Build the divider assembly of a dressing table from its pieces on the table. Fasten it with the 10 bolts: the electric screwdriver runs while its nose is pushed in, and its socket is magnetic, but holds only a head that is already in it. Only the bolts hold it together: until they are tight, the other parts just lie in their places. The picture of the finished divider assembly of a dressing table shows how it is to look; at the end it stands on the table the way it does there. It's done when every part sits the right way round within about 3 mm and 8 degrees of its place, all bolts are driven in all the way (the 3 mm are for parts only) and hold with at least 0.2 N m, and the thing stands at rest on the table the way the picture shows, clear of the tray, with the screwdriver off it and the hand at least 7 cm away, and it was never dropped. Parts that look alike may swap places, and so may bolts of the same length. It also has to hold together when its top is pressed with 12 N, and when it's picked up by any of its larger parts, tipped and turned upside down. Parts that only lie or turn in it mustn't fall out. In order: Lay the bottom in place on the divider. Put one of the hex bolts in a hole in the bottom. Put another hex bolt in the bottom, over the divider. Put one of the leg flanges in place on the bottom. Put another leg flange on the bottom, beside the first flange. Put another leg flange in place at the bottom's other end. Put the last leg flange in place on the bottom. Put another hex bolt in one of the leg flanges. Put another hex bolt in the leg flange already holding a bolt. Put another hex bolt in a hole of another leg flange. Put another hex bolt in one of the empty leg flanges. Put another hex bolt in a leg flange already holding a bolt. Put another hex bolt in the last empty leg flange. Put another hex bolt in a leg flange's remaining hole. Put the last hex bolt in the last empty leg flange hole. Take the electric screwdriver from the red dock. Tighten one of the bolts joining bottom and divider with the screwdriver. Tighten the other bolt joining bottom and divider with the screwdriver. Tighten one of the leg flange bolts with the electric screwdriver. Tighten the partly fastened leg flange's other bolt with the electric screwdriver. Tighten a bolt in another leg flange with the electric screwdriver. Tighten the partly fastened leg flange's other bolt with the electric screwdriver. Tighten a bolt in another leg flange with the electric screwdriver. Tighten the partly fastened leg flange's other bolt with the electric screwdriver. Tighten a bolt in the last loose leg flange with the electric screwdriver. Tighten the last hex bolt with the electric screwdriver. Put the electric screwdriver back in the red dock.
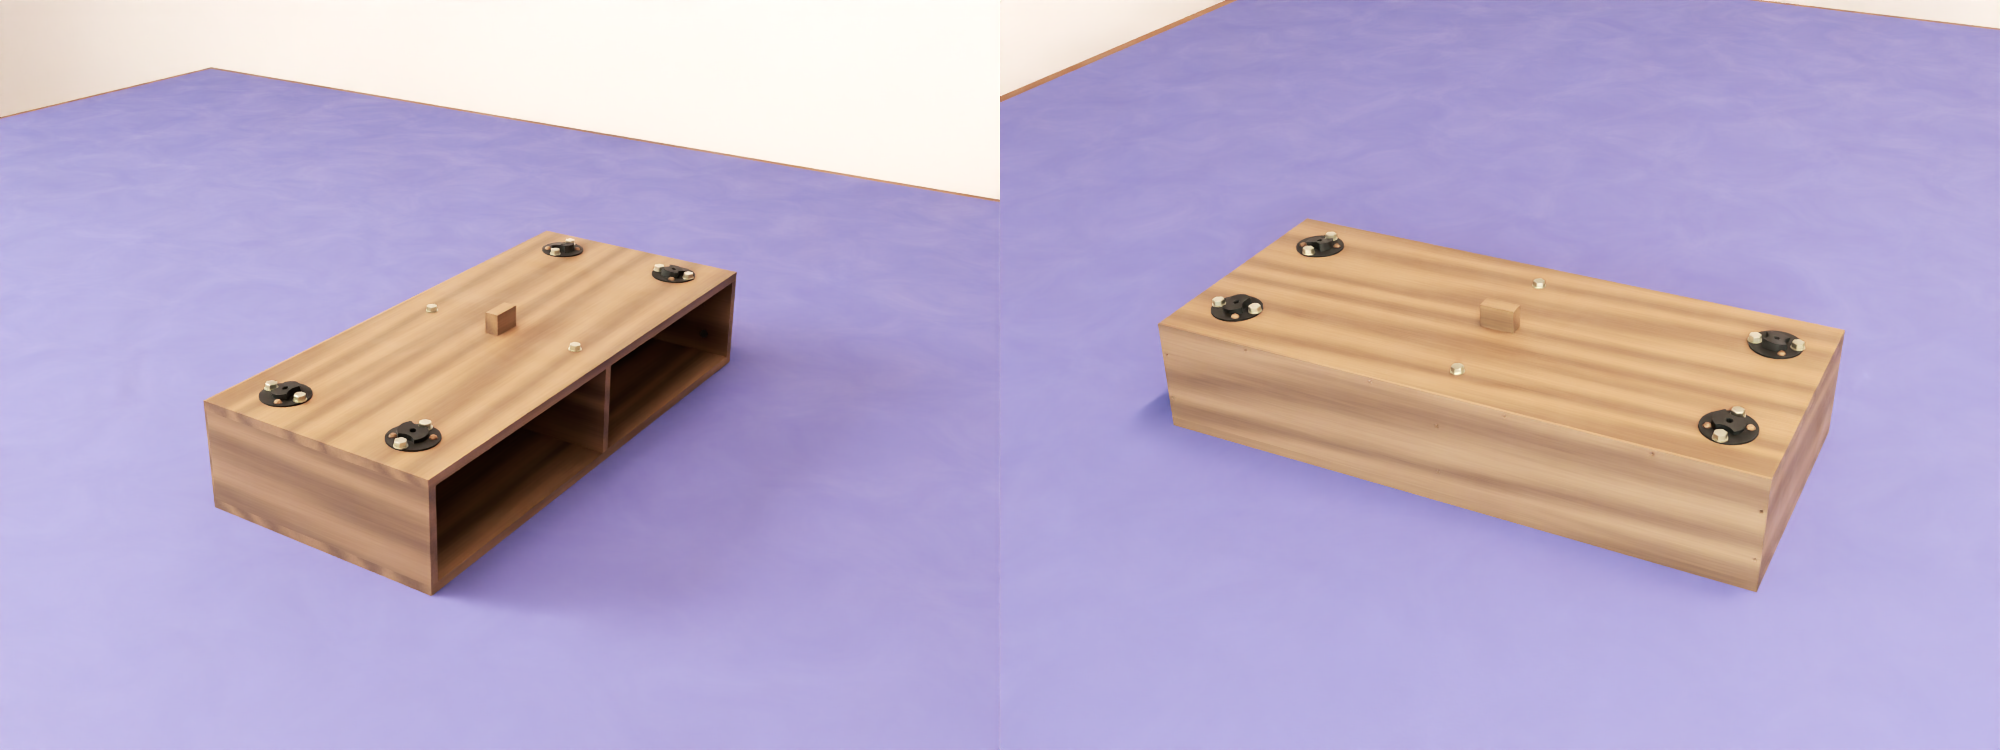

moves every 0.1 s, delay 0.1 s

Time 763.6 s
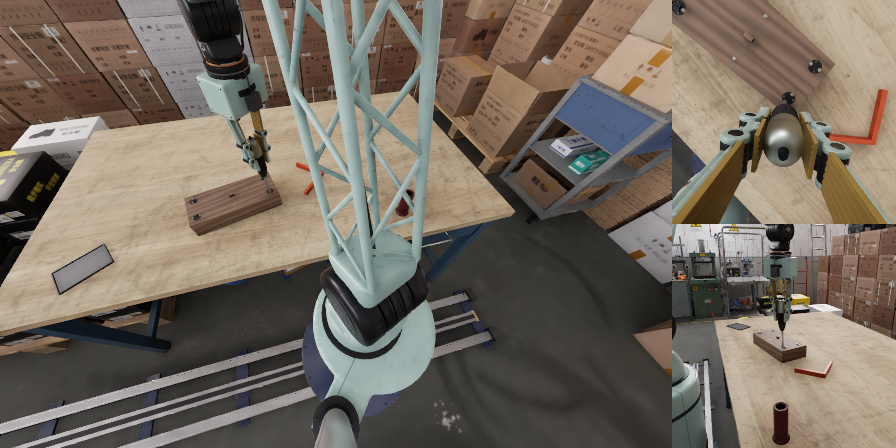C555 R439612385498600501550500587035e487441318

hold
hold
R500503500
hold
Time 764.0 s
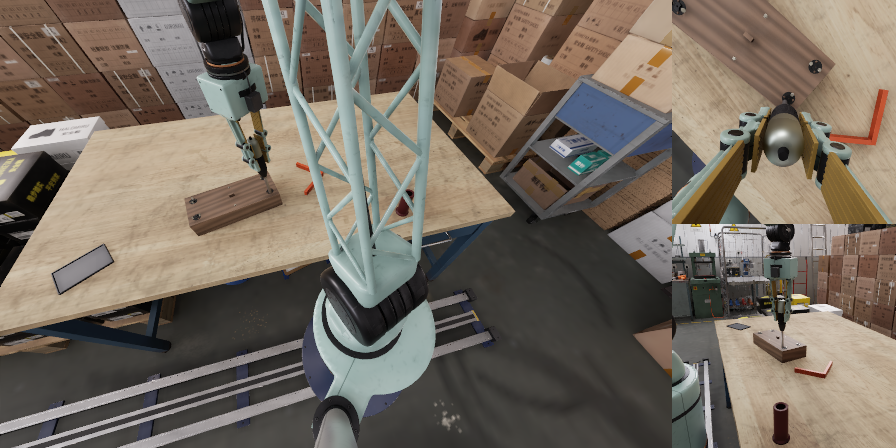C555 R439612385498600501550500587035e487441318

hold
R500503500
hold
hold
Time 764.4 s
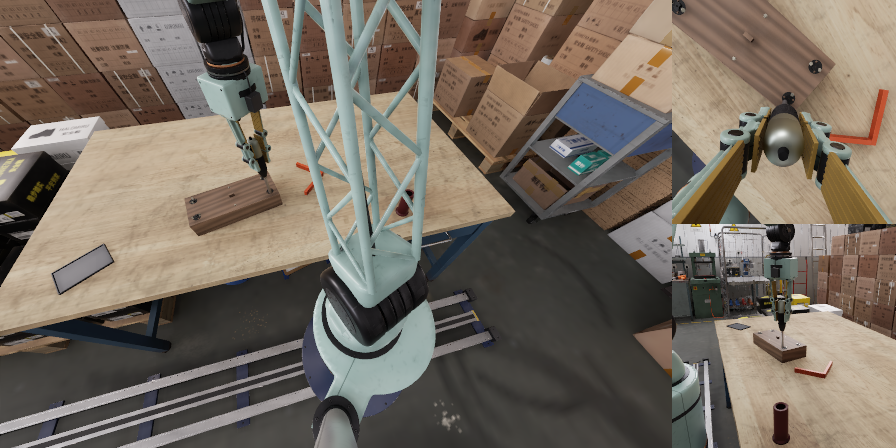C555 R439612385498600501550500587035e486442318

R500503500
hold
hold
R500503499
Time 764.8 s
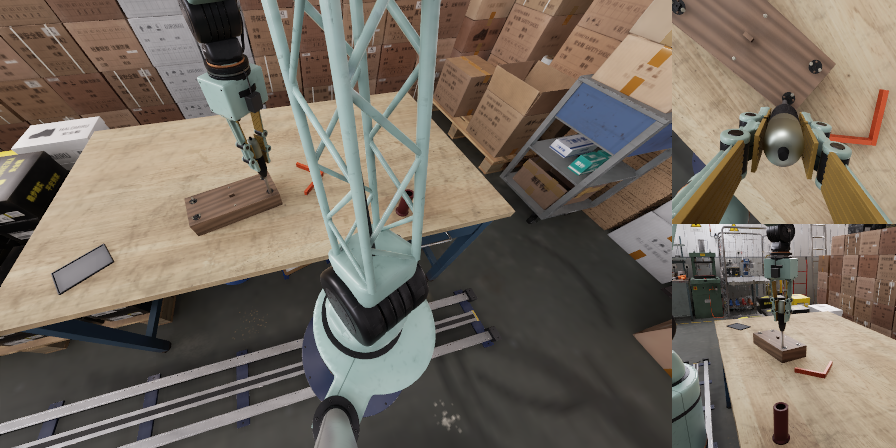C555 R439612385498600501550501587035e486442319

hold
R500503500
R500503500
hold
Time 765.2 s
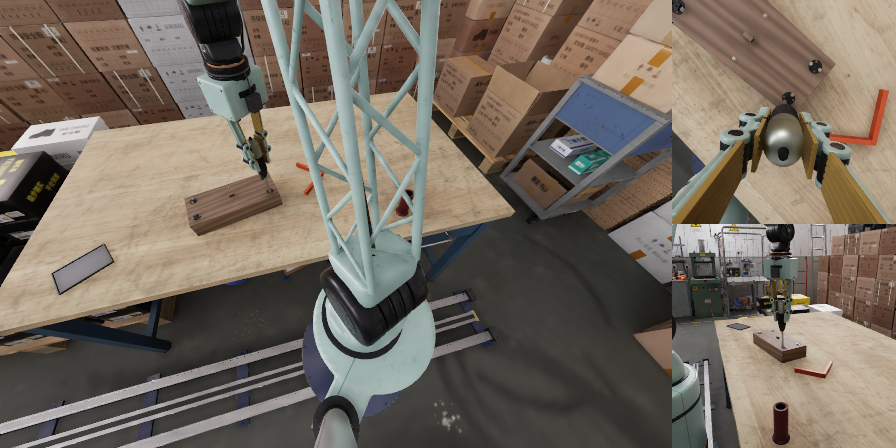C555 R439612385498600501550500587035e486442318

hold
R500504500
hold
R500503500
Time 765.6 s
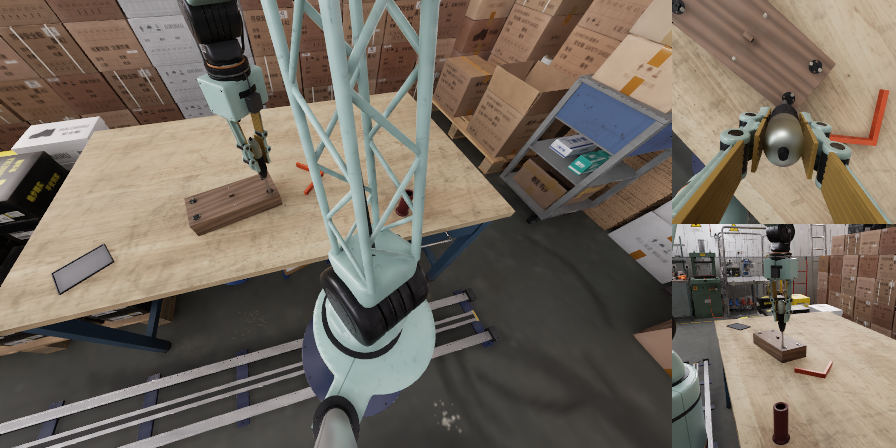C555 R439613385498600501550500587035e486442319

hold
hold
hold
R500504499
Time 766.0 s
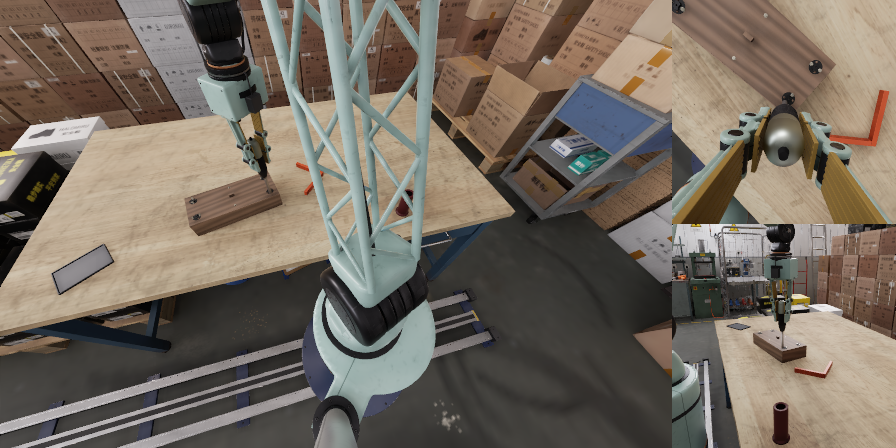C555 R439613385498600501550500587035e486442319

hold
hold
hold
R500503500
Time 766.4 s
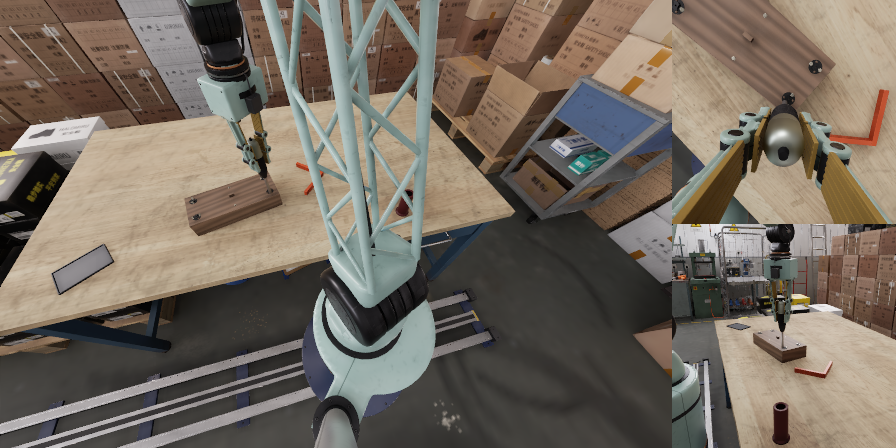C555 R439613385498600501550500587035e486442319

hold
hold
hold
hold
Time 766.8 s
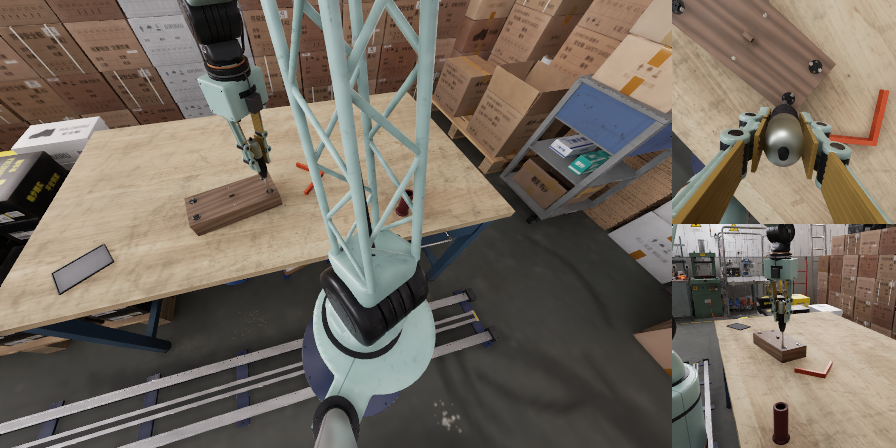C555 R439613385498600501550500587035e486442319

hold
hold
hold
hold
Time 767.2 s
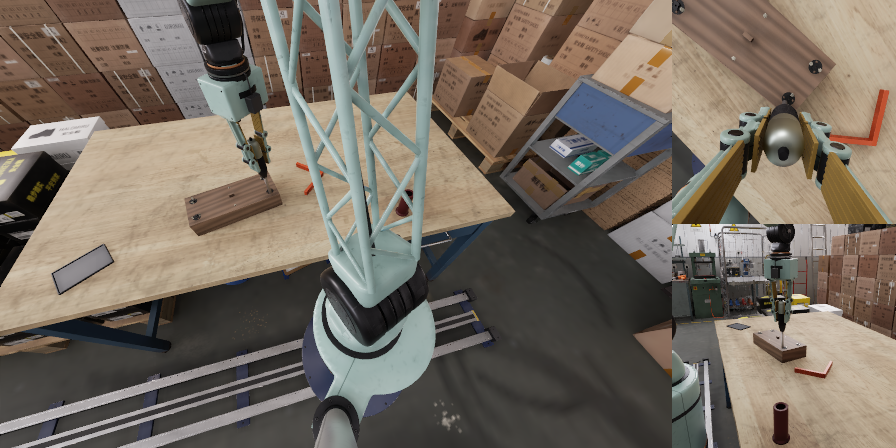C555 R439613385498600501550500587035e486442319

hold
hold
R500503499
R499502498501500499500
R498501496
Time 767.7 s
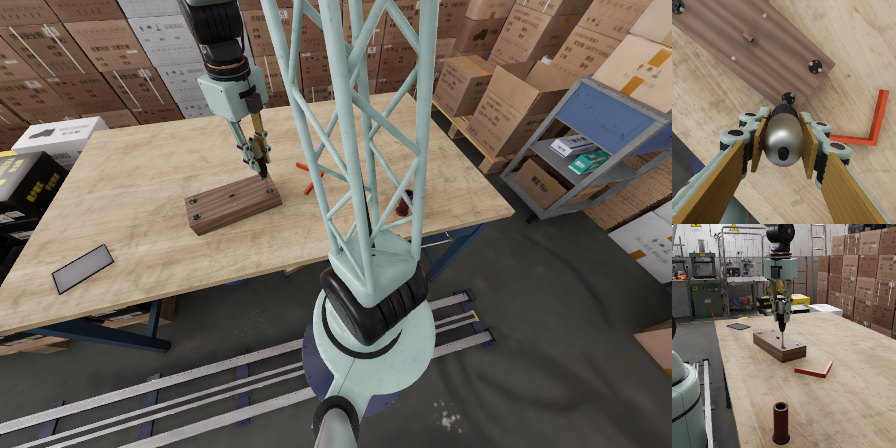C555 R439613385498600501550500586035e486442319

R497500495502500499500
R497500493502500499500
R496500492503500498500
R495502491503500498500
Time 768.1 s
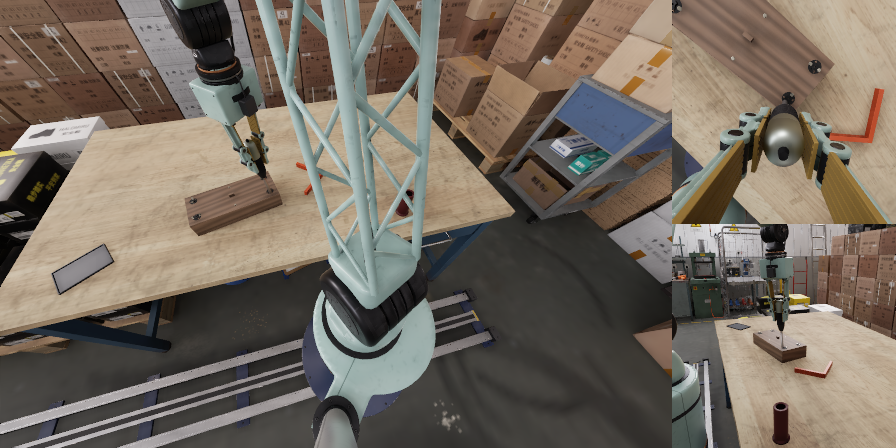C555 R438612383501600507550494586035e486441316

R494502490503500498500
R494502488504500498500
R494503487505500498500
R494504488504500498500
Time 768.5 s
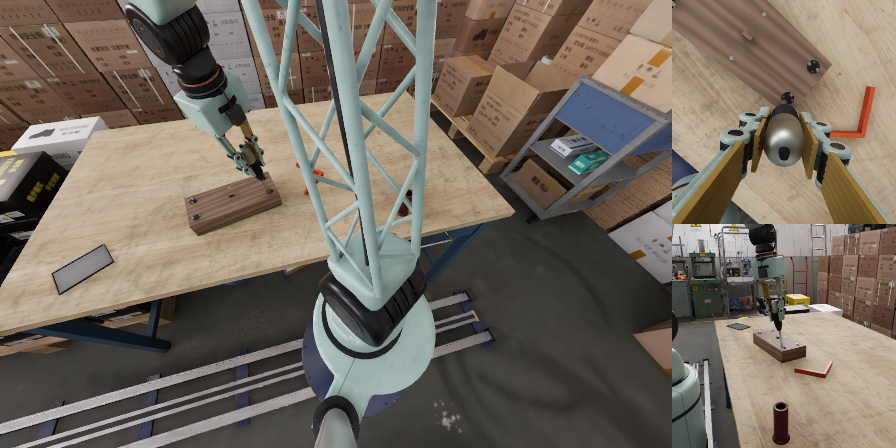C555 R435612378507598517550482585035e483440311

R494504489504500498500
R494505489504500498500
R494505490503500497500
R494505490503500498500
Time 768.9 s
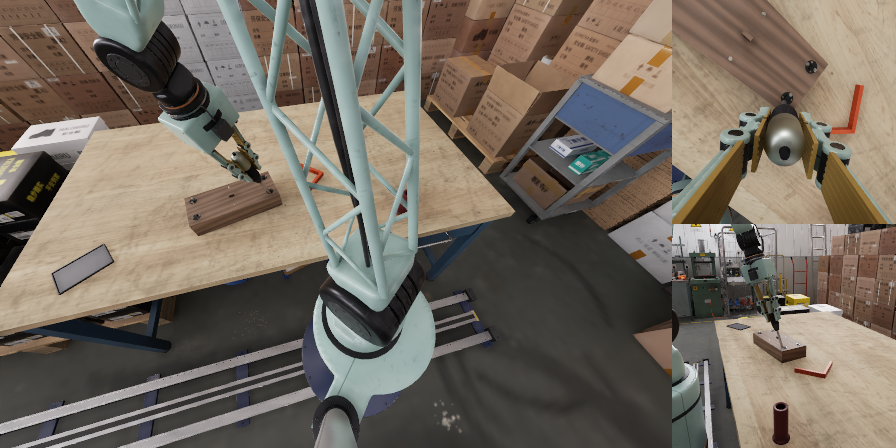C555 R433614374514595528549468581035e479441307

R495505490503500498500
R496505491503500498500
R496505492502500498500
R497505493502500499500
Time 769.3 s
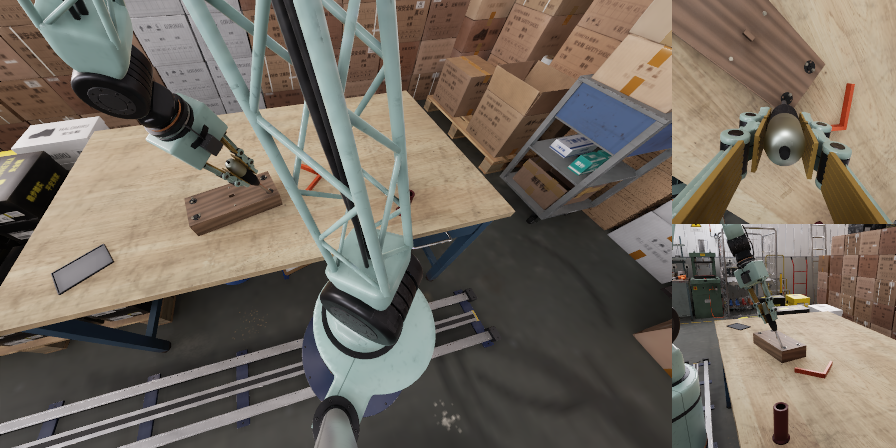C555 R431615371519591537547459578035e472442305

R497504494502500499500
R498503496501500499500
R498502498500500499500
hold
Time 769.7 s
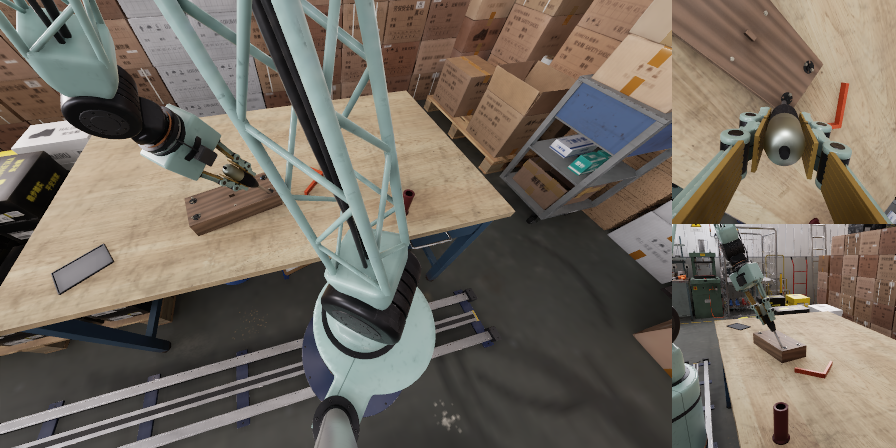C555 R429616368522588543545452575035e467443304

R500500500499500500500
R501499500
R501497499
R500495500
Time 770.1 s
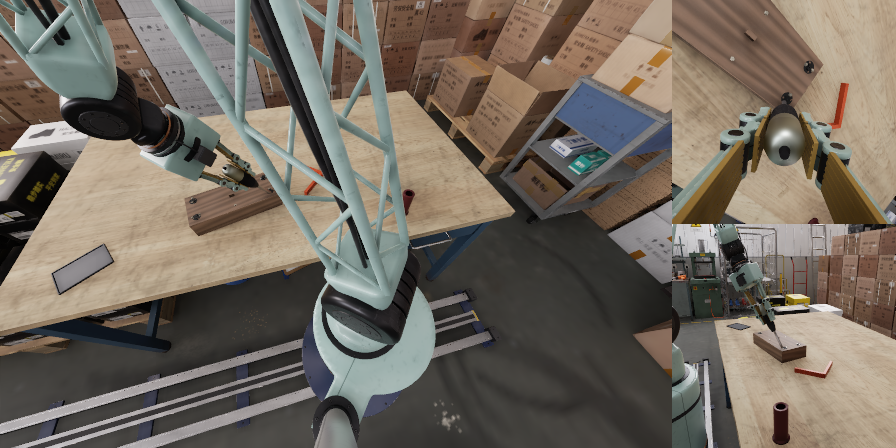C555 R429616368522588543545452575035e466443304

R500493500
R500493499
R500495499501500500500
hold
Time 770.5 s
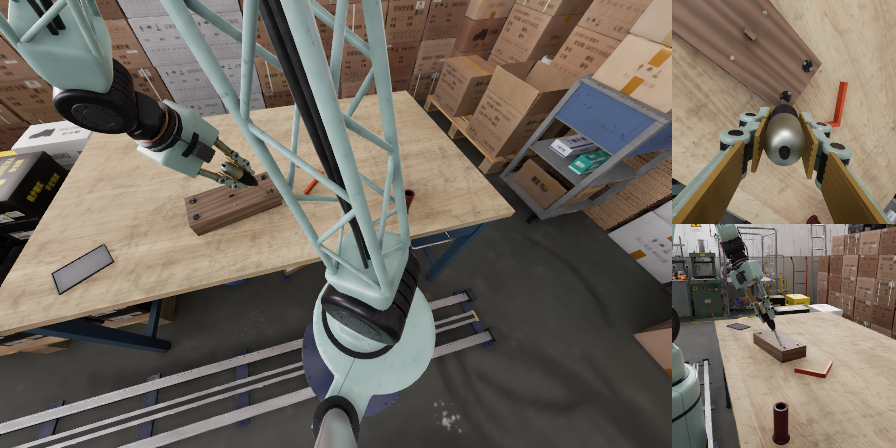C555 R429614368522588542545452576035e468443303

hold
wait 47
R499499500
R494496499498500501500
R488492498496500503500
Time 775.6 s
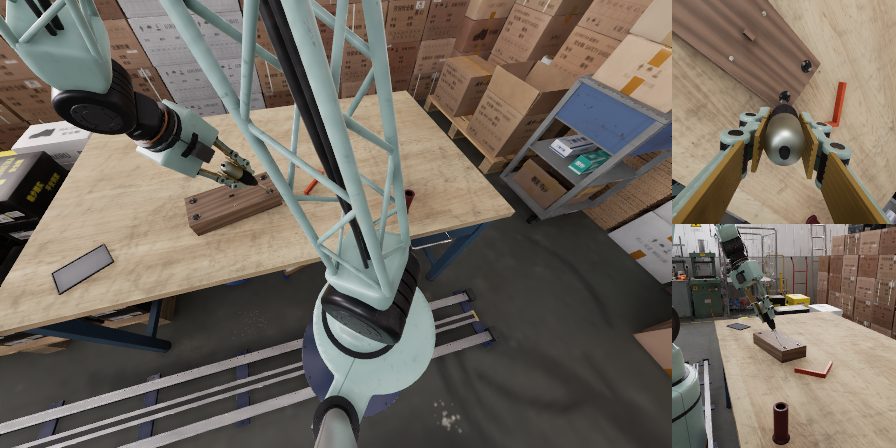C555 R429614368522588543545452575035e468443303

R479488498493500505500
R472486498491500506500
R466486497489499506500
R463488495489499507500
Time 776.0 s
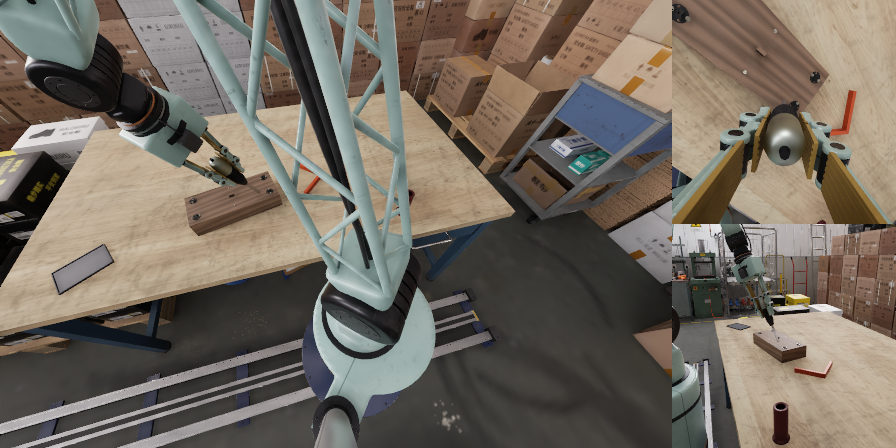C555 R421610367518592534547461579035e472442302

R461491494490500508500
R460495494491500507500
R460498494491499507500
R460500494491499507500
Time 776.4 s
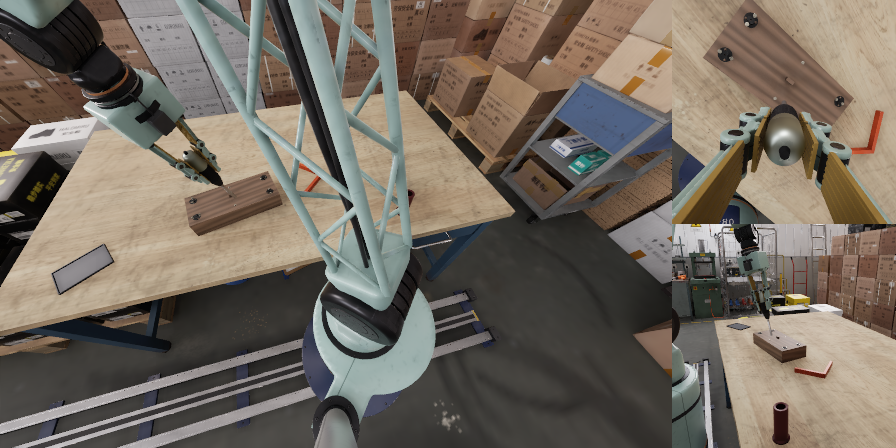C555 R405606365510597520550478584035e470443305

R462500494492500507500
R464501494492500507500
R469501495493499506500
R475500496495499505500
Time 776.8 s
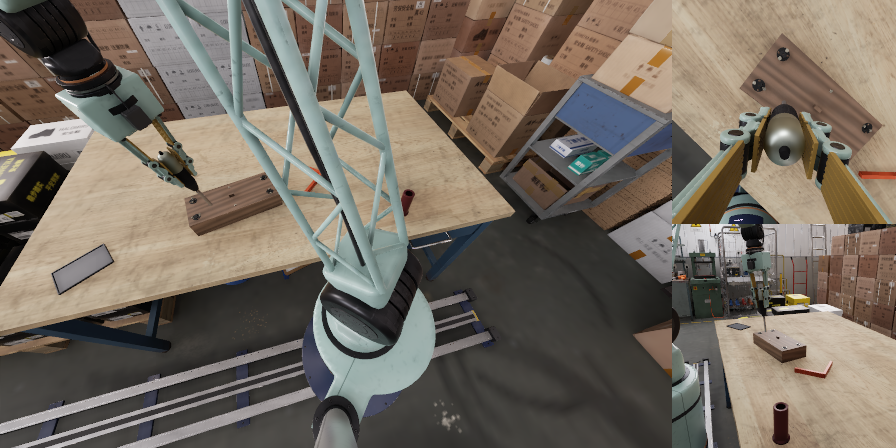C555 R391606363503599510551490586035e463445310

R482500497496500504500
R489499498
R495500499
hold
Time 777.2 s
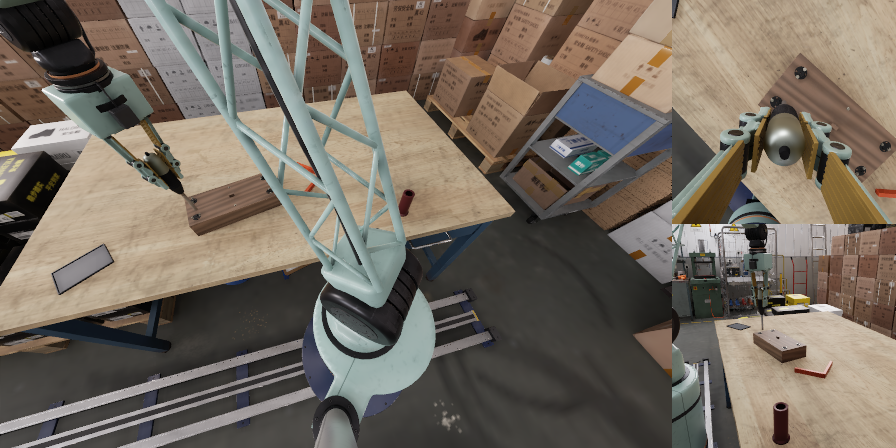C555 R381607361498600503550499586035e460447312

R500499500500500501500
hold
hold
hold
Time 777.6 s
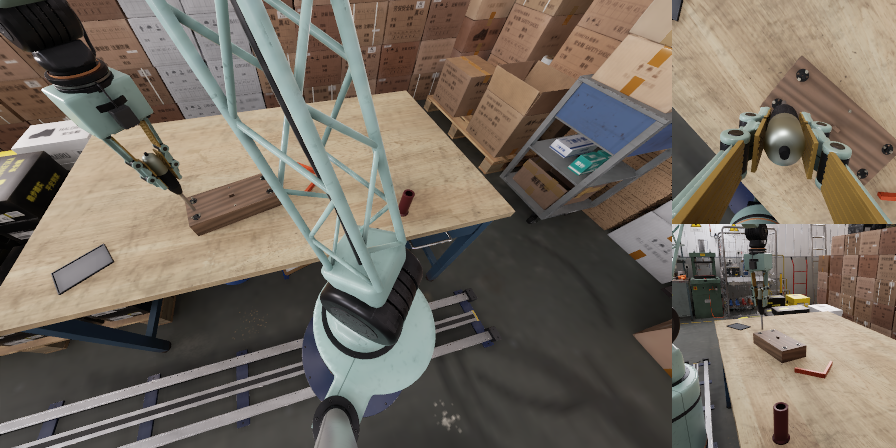C555 R381607361497600502550500586035e460447312

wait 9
R502499501499500501500
R504499503498500502500
R507499506495500504500
R510500508493500506500
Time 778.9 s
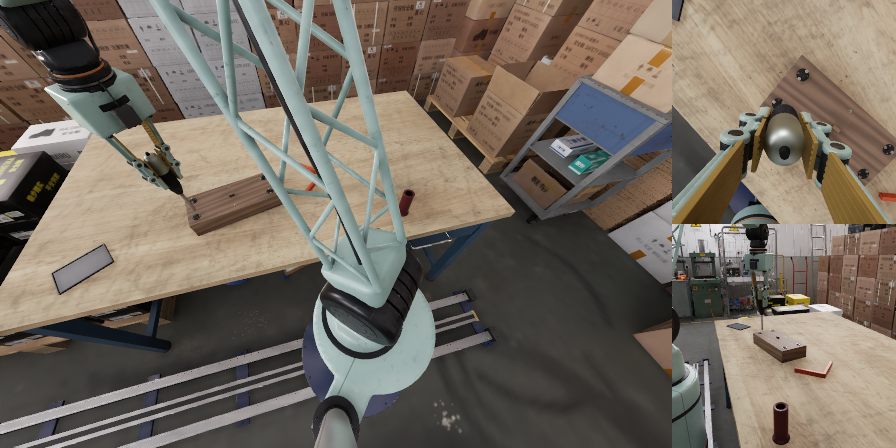C555 R381607361496600502550500586035e461447313

R513502511491500508500
R514503512491500508500
R513504513491500508500
R513505512492500508500
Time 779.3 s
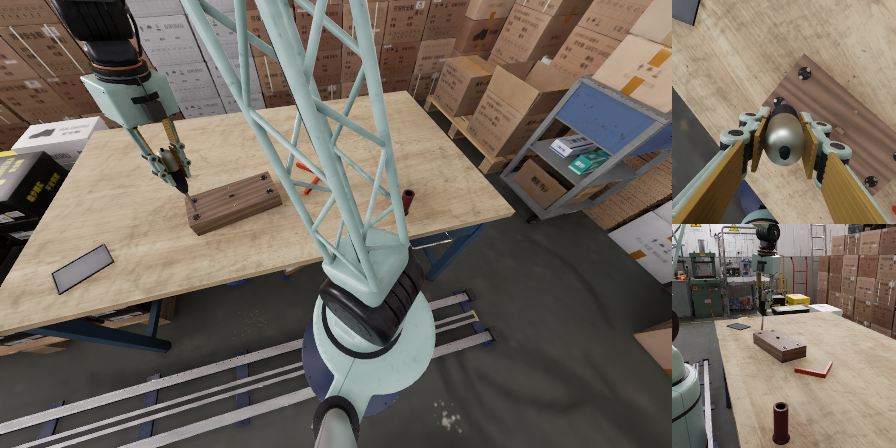C555 R386608365487599491549514586035e466447319

R512505511493500507500
R510503508494500505500
R506502506496500503500
R504501504497500502500
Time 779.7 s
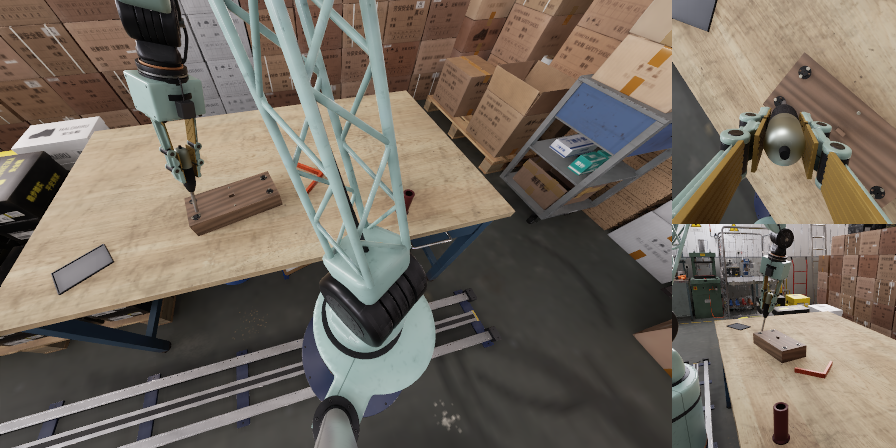C555 R391611370475594478547531583035e469448327

R502500503
hold
hold
hold
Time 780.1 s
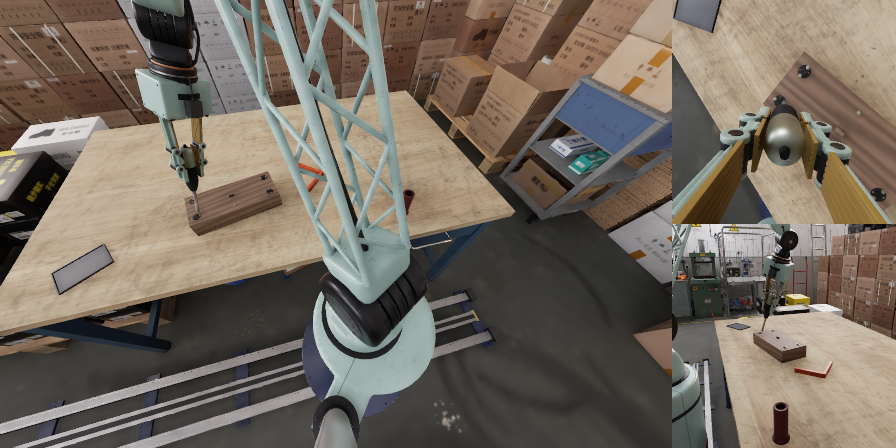C555 R392611371473593475546535582035e469449330

hold
R501499500
hold
hold
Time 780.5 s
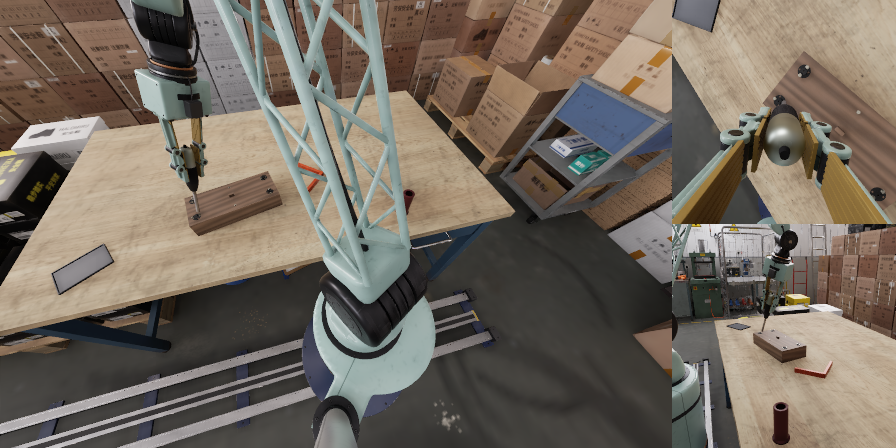C555 R393611371474593476546534582035e469449329

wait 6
R501500499
R503502497
R503503497
R501503498
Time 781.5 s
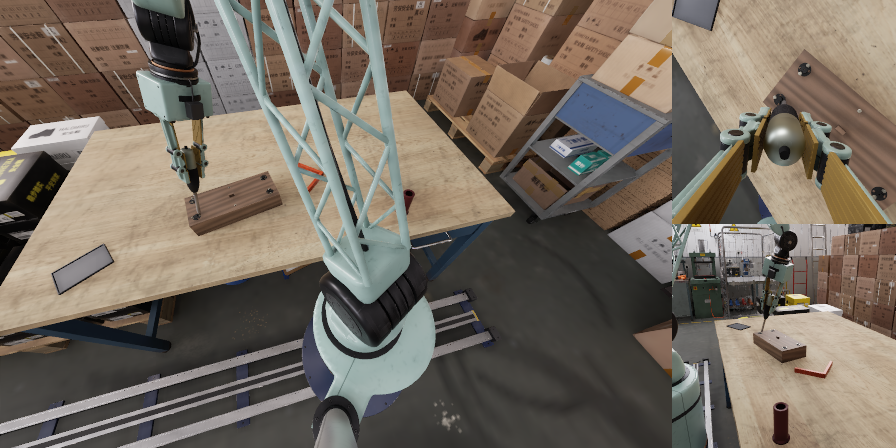C555 R393612370474593476546534582035e469449329

R500502499
R500501499
R500501499
hold
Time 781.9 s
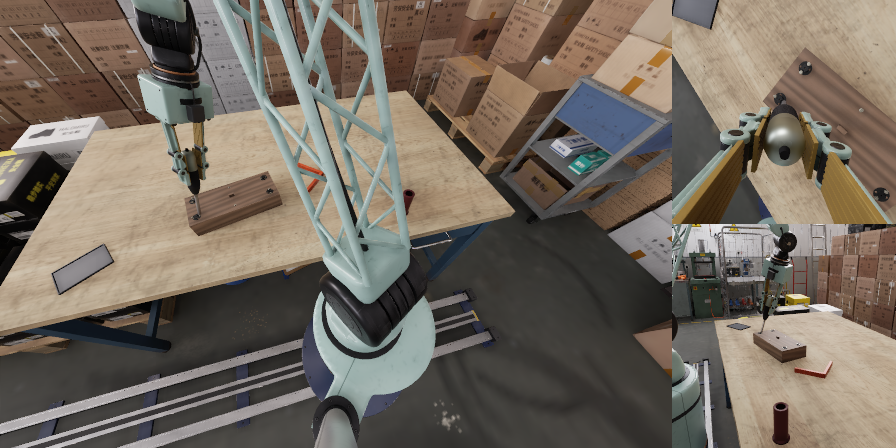C555 R393613370474593476546534582035e469449330

R499501500
R499502499
hold
R500502499
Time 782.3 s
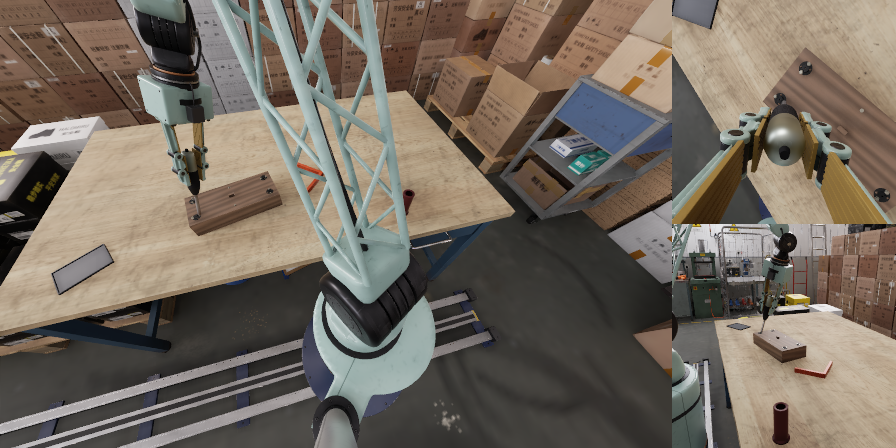C555 R393614370474593476546534582035e469449330

hold
hold
hold
hold
hold
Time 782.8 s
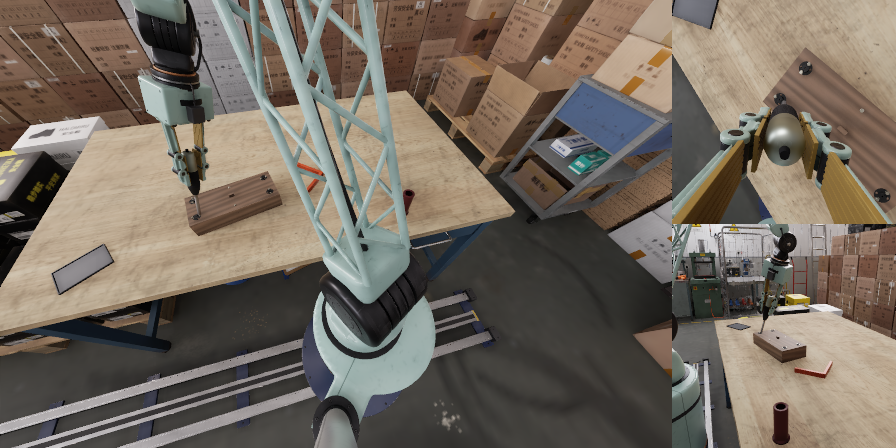C555 R393614370473593476546534582035e469449330

R498501498
R497500497501500499500
R496499495502500499500
R495499494502500498500
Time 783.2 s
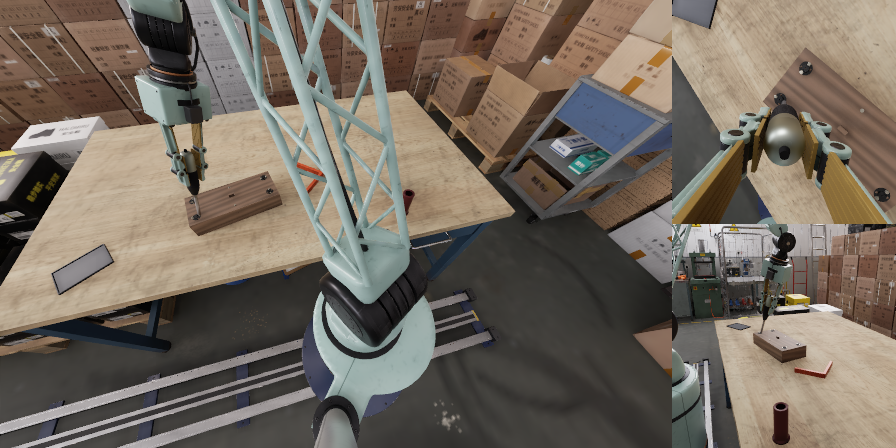C555 R393613369474594476546533582035e468449329

R494498493503500498500
R493498493503500497500
R493498492504500497500
R493499492504500497500
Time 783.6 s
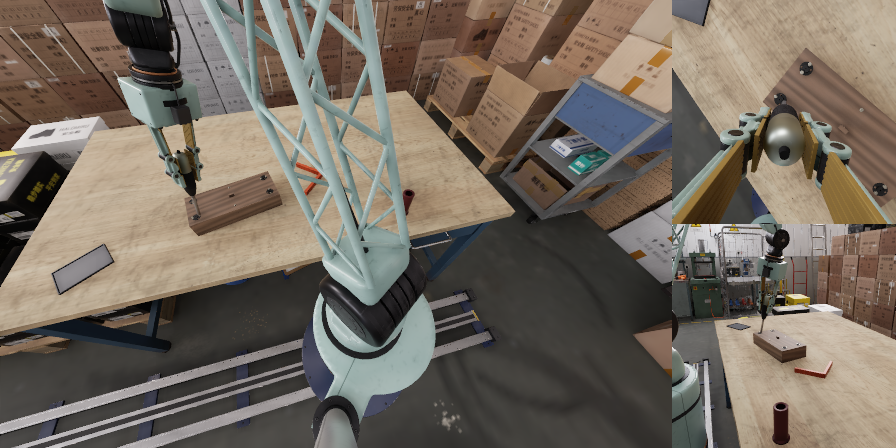C555 R390612367480596482548526584035e467448325

R492499491504500497500
R492499491504500497500
R492500492504500496500
R493500492504500497500
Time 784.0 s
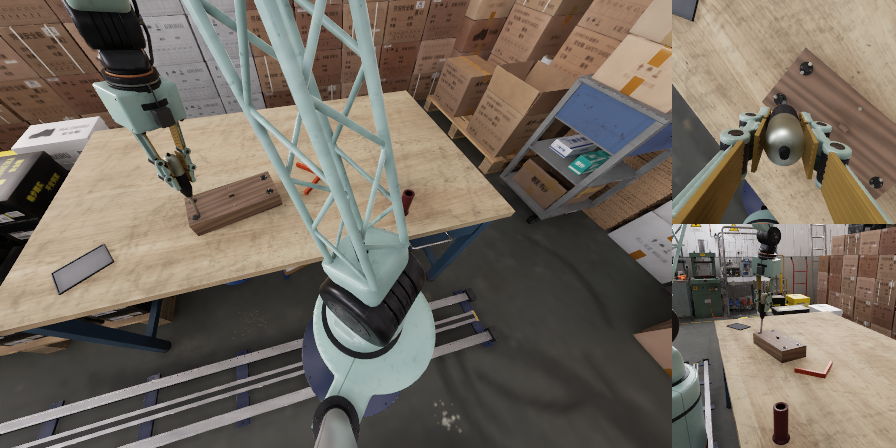C555 R387611364487599490550515585035e465447319

R493500492504500497500
R493500493504500497500
R493500493503500497500
R495501494503500498500
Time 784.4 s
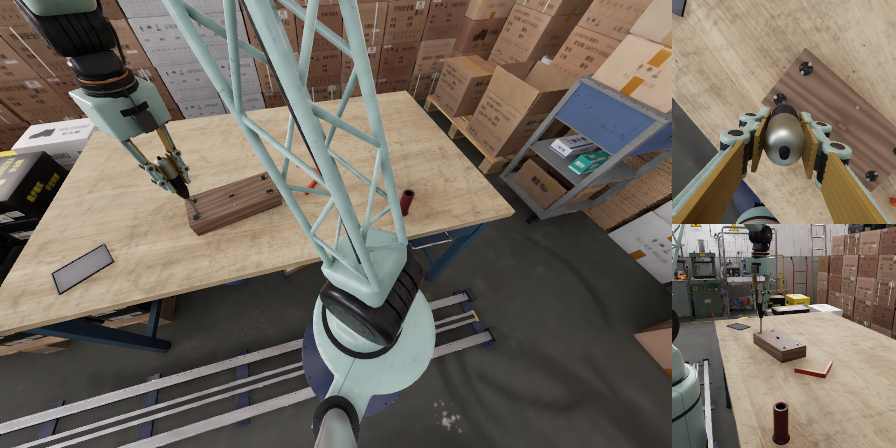C555 R385611361493600497550507586035e462447315

R496500495503500499500
R497500496502500499500
R497501498501500499500
hold
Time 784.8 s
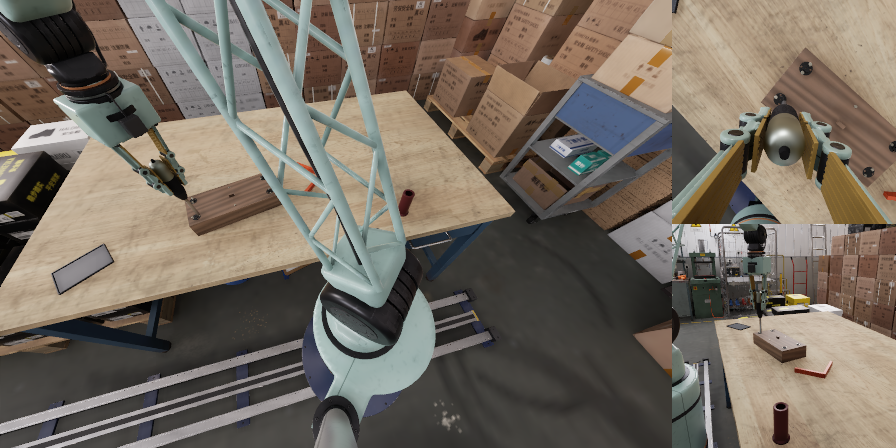C555 R383611359497600502551500586035e460447312

hold
hold
R500500500
hold
